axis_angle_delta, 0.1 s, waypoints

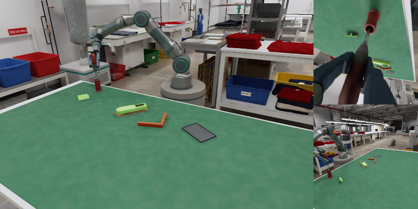R 387 -481 192, 55 45 -70, -65 76 -2, 32. Base. Camera 1442 656 588, -77 -48 -43, -52 85 -2

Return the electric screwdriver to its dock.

position: 0.1 0.0 -4.3; rotation: 0.09 0.10 -0.99 1.6; gripper: 2.0
base: 0.0 -0.1 0.0
